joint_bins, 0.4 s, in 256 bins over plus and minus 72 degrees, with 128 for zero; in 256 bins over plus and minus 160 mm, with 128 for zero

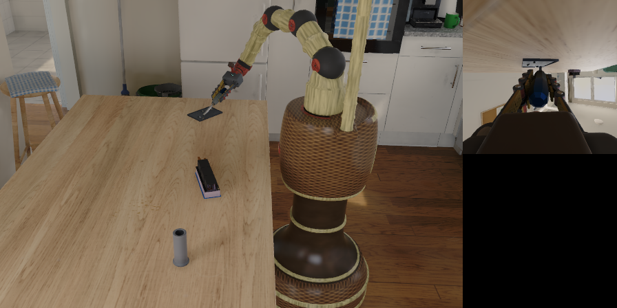R joints 62 61 24 57 51 92 30, 491 -400 56, 44 82 -36, -88 47 0, 29. Torso joints 204. Base. Camera 329 1735 944, 4 -87 -49, -100 -5 1

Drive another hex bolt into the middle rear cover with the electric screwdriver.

128 127 129 129 128 127 127 28 128 128 128 128
